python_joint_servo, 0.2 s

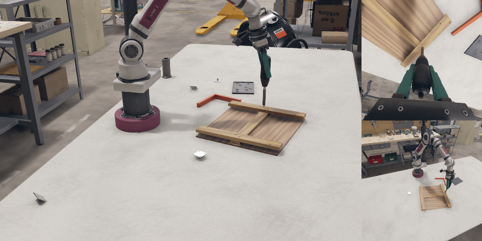R joints -23 30 94 -12 47 -14, 450 194 929, 24 11 -96, -42 91 0, 36. Camera 624 -1317 1419, -30 86 -41, 95 31 -4
arm.servo_j([-0.406, 0.527, 1.637, -0.215, 0.828, -0.245])
arm.gripper.move(0.036)

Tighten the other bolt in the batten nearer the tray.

arm.servo_j([-0.403, 0.529, 1.646, -0.201, 0.805, -0.245])
arm.gripper.move(0.000)
